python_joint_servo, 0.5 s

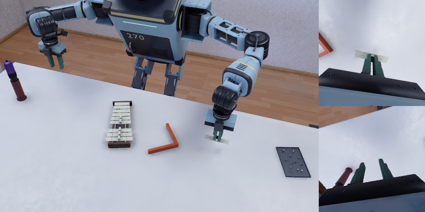R joints 97 66 -54 123 -90 107 53, 421 -330 172, 0 0 -100, 0 100 0, 40. L joints 127 65 -108 85 94 -79 19, 534 472 78, -1 0 -100, 0 100 0, 7. Torso joints 362. Base. Camera 1373 517 965, -70 -25 -67, -33 94 0
right.servo_j([1.696, 1.156, -0.937, 2.139, -1.569, 1.874, 0.930])
right.gripper.move(0.040)
left.servo_j([2.220, 1.129, -1.882, 1.475, 1.639, -1.381, 0.327])
left.gripper.move(0.007)
torso.move(0.362)
base.move(0.000, 0.000, 0.000)

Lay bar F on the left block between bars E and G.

right.servo_j([1.685, 1.158, -0.941, 2.139, -1.576, 1.865, 0.927])
left.servo_j([2.215, 0.969, -1.881, 1.619, 1.631, -1.359, 0.732])
left.gripper.move(0.000)
torso.move(0.366)
